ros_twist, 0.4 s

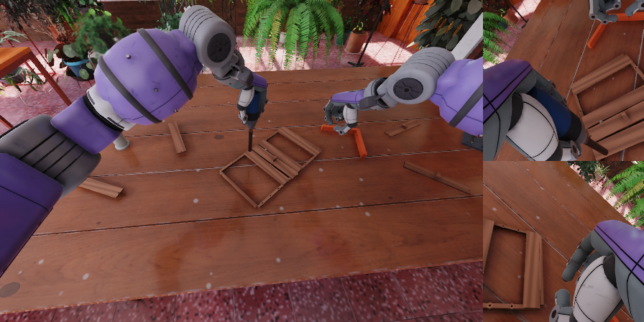R 572 -297 134, 0 0 -100, 98 21 0, 5, tips 17 33 107, 18 61 108, 7 44 74, -10 40 66. L 584 -65 182, -1 2 -100, -68 74 2, 27, tips 16 -24 124, 21 -67 125, 4 -64 123, -12 -66 122. Base. Head -5 50. Camera 181 -6 484, 64 -5 -77, -8 -100 0

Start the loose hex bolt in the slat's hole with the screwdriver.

right_twist: {linear: {x: 0.000, y: 0.000, z: 0.000}, angular: {x: 0.00, y: 0.00, z: 0.00}}
right_gripper: {position: 0.005}
right_thumb: {thumb_x: 0.000, thumb_y: 0.000, thumb_z: 0.000}
right_index: {index_x: 0.000, index_y: 0.000, index_z: 0.000}
right_middle: {middle_x: 0.000, middle_y: 0.000, middle_z: 0.000}
right_ring: {ring_x: 0.000, ring_y: 0.000, ring_z: 0.000}
left_twist: {linear: {x: -0.044, y: -0.170, z: -0.029}, angular: {x: 0.02, y: 0.01, z: -0.43}}
left_gripper: {position: 0.012}
left_thumb: {thumb_x: 0.000, thumb_y: 0.000, thumb_z: 0.000}
left_index: {index_x: 0.000, index_y: 0.000, index_z: 0.000}
left_middle: {middle_x: 0.000, middle_y: 0.000, middle_z: 0.000}
left_ring: {ring_x: 0.000, ring_y: 0.000, ring_z: 0.000}
cmd_vel: {linear: {x: 0.000, y: 0.000}, angular: {z: 0.000}}
head: {pan: 0.00, tilt: 0.00}
